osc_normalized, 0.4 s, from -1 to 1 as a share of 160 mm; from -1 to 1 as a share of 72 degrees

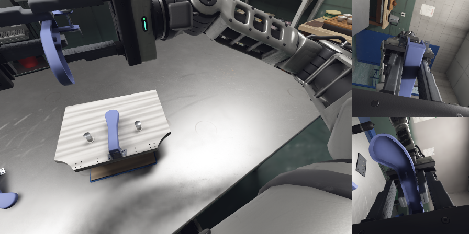R 365 -5 1141, 0 100 0, 1 0 100, 47. L 390 5 1139, 0 -100 1, 1 1 100, 23. Base. Head -28 48. Camera 110 -37 1217, 59 -31 -74, -47 -88 0

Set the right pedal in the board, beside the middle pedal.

[0.012, -0.145, 0.012, 0.000, 0.000, 0.000, 0.14, 0.000, 0.019, 0.002, 0.000, 0.000, 0.000, 1.00, 0.000, 0.000, 0.000, 0.000, 0.000]
